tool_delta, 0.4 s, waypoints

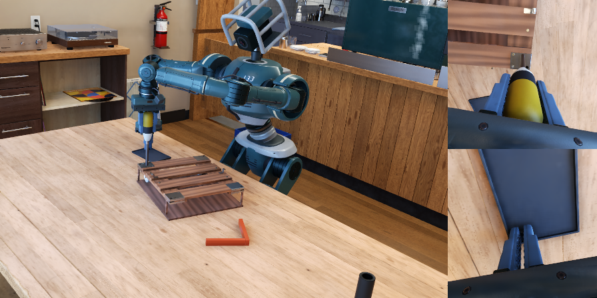R -267 788 2000, -1 100 0, -70 0 -72, 6. L -224 581 1650, 0 100 1, -94 0 -35, 35. Base. Camera 803, 3 36 93, 100 -8 0

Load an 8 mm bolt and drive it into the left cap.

R500500501500500500494 L500500509500500500465 B500500500
